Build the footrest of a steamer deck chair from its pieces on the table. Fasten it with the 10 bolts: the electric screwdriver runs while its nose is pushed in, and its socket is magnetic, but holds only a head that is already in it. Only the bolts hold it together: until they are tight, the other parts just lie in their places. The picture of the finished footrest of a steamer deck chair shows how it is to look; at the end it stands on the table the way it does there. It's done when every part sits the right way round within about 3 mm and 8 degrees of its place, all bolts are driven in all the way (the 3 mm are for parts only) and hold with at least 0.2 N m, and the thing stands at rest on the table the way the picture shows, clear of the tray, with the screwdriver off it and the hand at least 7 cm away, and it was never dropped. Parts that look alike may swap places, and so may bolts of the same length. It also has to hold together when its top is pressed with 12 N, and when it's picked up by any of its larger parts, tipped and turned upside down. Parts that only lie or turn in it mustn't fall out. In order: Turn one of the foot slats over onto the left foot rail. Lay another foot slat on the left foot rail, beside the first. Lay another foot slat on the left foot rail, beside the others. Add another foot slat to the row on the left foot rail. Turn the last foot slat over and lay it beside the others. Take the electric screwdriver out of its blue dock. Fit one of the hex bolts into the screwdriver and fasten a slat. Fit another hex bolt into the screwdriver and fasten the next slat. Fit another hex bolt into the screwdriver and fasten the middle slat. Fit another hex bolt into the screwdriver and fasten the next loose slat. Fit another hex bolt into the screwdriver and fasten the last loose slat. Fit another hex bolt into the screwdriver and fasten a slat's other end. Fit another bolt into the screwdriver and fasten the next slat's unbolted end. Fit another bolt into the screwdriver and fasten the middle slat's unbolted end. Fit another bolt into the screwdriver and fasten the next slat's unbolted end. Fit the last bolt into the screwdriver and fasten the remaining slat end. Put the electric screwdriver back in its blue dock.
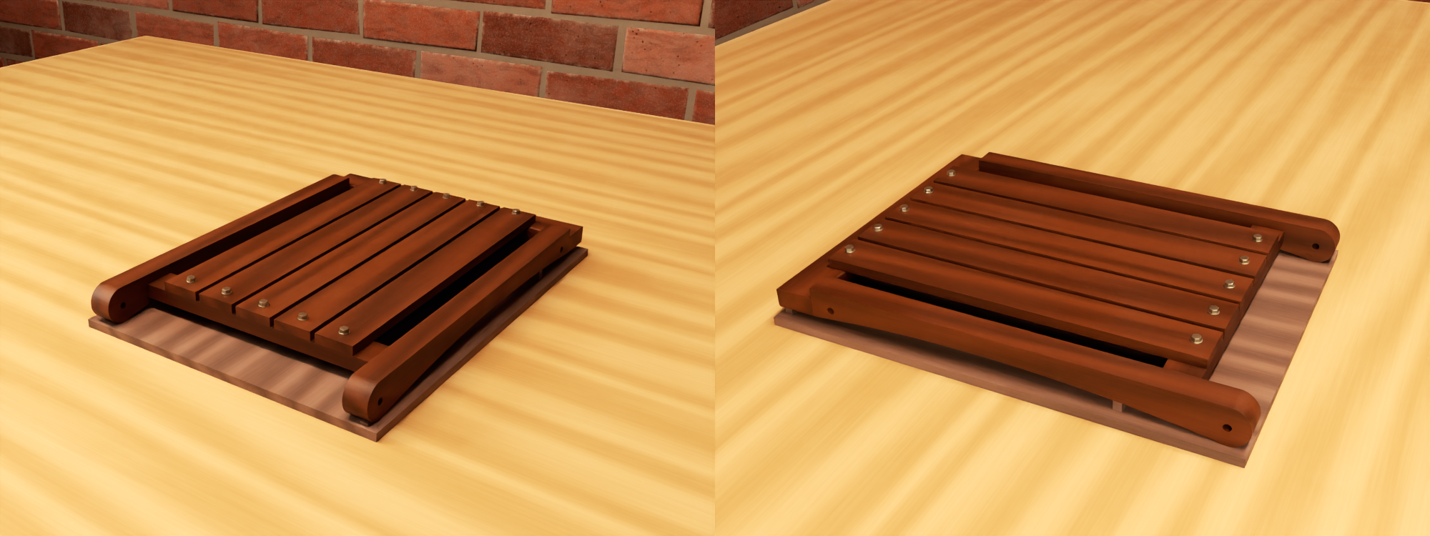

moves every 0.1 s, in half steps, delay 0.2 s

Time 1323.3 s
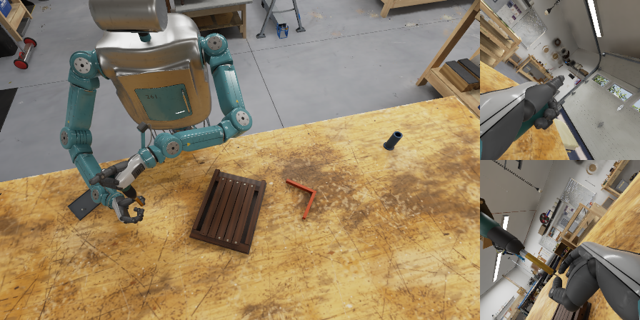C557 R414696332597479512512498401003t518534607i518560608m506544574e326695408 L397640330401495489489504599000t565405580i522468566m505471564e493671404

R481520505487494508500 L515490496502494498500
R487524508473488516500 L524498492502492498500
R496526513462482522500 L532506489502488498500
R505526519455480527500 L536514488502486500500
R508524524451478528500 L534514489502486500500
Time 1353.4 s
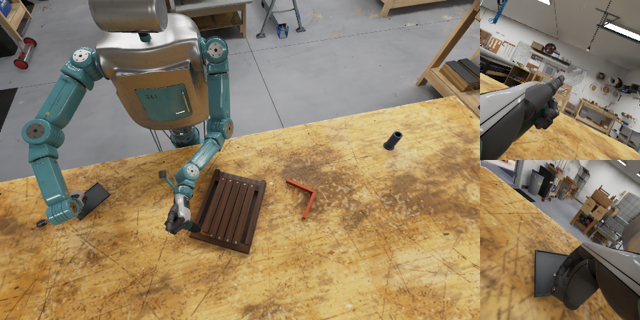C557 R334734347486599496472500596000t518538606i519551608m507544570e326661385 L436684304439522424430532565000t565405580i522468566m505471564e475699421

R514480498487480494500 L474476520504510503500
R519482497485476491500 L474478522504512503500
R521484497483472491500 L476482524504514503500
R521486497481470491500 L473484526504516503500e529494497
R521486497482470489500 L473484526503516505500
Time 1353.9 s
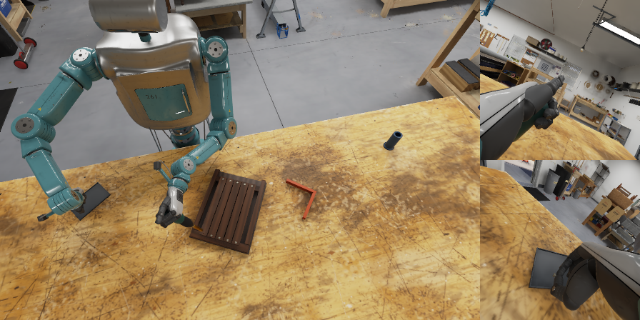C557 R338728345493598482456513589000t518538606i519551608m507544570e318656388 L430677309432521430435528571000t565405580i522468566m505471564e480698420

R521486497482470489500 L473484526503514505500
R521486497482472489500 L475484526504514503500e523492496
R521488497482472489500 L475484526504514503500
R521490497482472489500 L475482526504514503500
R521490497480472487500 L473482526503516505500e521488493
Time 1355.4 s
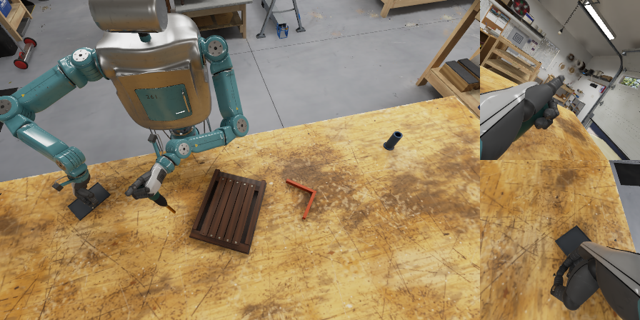C557 R357719342552570452426565514000t518538606i519551608m507544570e296652405 L408665330408514462464515592000t565405580i522468566m505471564e491692417

R520492501481472483500 L474482524502514502500
R520492501480474485500 L474484524504514503500
R520492501480474485500 L474484524504514503500
R522494502481474483500 L474482524501514504500e506486489
R520494501481474483500 L474484524501514504500
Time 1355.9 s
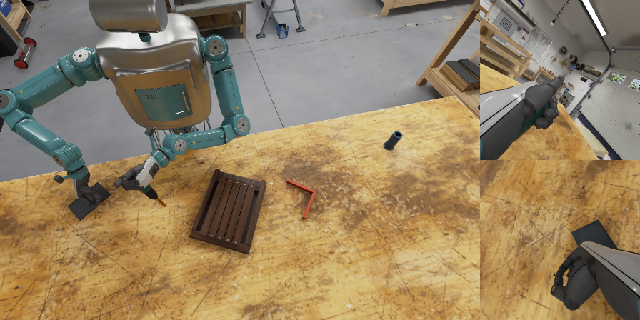C557 R363716342573553456436575484000t518538606i519551608m507544570e291652412 L401661337404510475476511597000t565405580i522468566m505471564e492690415

R520496503481476483500 L474484524503514505500
R520496503481476483500 L473482526504514503500
R522496504479476482500 L473482526502514502500
R522496502479476482500 L474482524501514504500
R524496504479476480500 L474482524501514504500e500484488
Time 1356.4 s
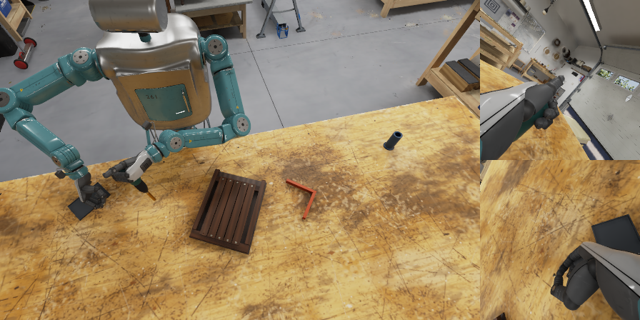C557 R370714343589533468455579457000t518539606i519551608m507544570e289654416 L394657344401506488488508599000t565405580i522468566m505471564e492687413

R524496504479476480500 L474482524501514504500
R523498506479476482500 L473482526502514502500
R524496504479476482500 L473482526502514502500
R522496504479478482500 L474482524503514505500e496484487
R522496504477478482500 L472482524503514505500e494484487
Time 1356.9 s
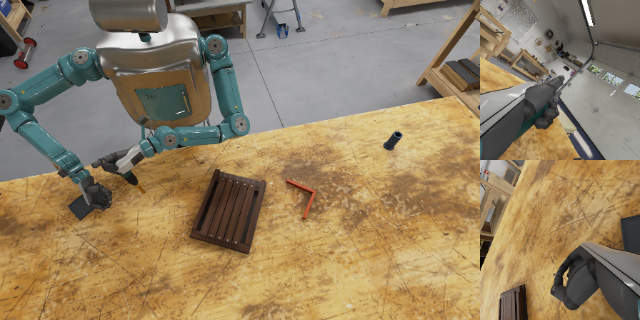C557 R376712345598512484480573435000t518539606i519551608m507544570e291653413 L386652352400501501501506600000t565405580i522468566m505471564e491684410

R523498510477478482500 L472484524501512504500e494484487
R523498510477478482500 L474488522502512502500
R525498510477480482500 L481494517502510502500
R527498510477480482500 L486498512500506502500
R527498510477480482500 L493502507500504500500
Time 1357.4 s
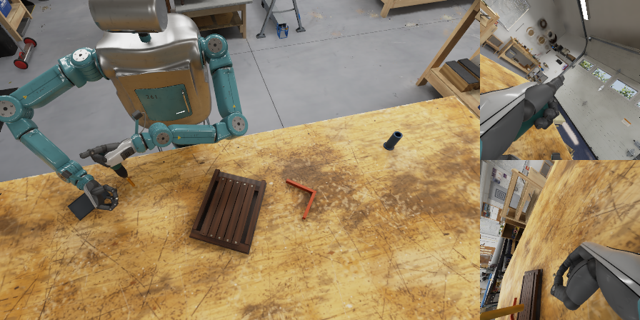C557 R382711347600495504506558419000t518539606i519551608m507544570e296655406 L379648358401496512512504599000t565405580i522468566m505471564e489680407

R525498510476480484500t500501500 L497504504
R524498512476480484500 L500502500
R526500514474482484500
R526500514472482483500
R526498514472482483500
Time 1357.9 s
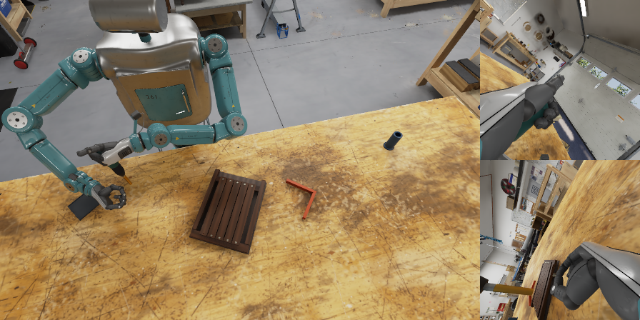C557 R389710351595483525529537412000t518539606i519551608m507544570e304663400 L378649359401495514514504599000t565405580i522468566m505471564e489680407

R526498514474484484500
R524496514476486486500
R520492513478486488500
R517488509482488489500
R511488506487492492500
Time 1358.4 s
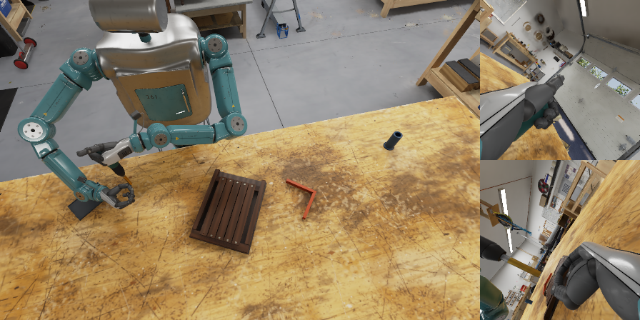C557 R395709356588478543546510412000t518539606i519551608m507544570e313670396 L378649359401495514514504599000t565405580i522468566m505471564e489680407

R507488505493496495500
R504490503496498497500
R502492500
R500496500
hold
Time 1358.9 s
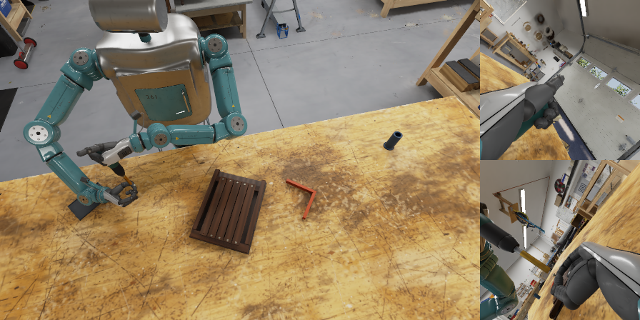C557 R398706357584478550551499414000t518539606i519551608m507544570e315670395 L378649359401495514514504599000t565405580i522468566m505471564e489680407

hold
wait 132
R500500500500502500500
R500498500498506500500 L500498500
R498498502498510500500
R498500502498514502500 L500496502498500500500
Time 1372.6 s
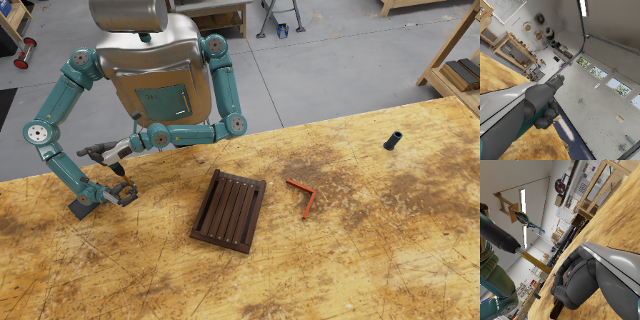C557 R398706357584478549550499413000t518539606i519551608m507544570e314670396 L378649359401495514514504599000t565405580i522468566m505471564e489680407

R497500504498518502500
R497498504498520500500
R500498502498522500500 L500500500
R500500502498524500500
R500500502498522500500
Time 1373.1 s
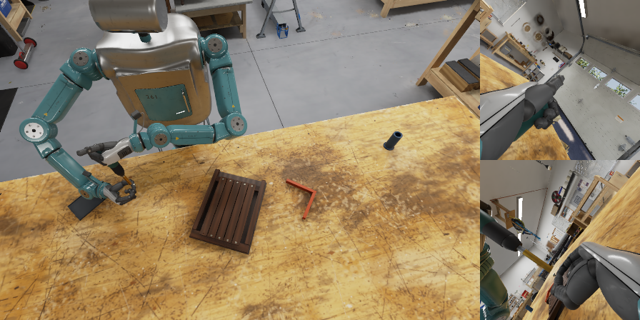C557 R397705357591479536536498407000t518539606i519551608m507544570e309671400 L378649360401494514514505599000t565405580i522468566m505471564e489681407

R500498502498520500500
R500498502498516500500t499501499
R498500502498510500500
R500500502500506500500
R500500500500504500500
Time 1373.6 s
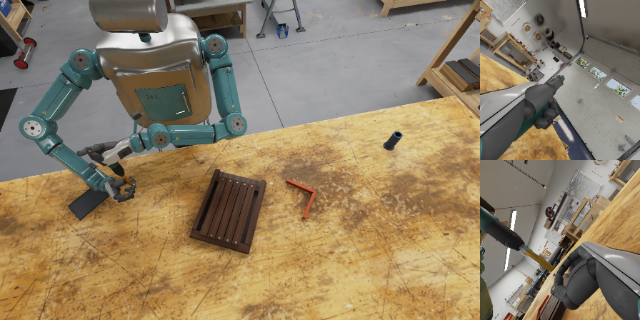C557 R397705357596480520519496402000t517539606i519551608m507544570e305673405 L378649359401494514514505599000t565405580i522468566m505471564e489681407

hold
hold
hold
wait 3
Rt501501500
hold
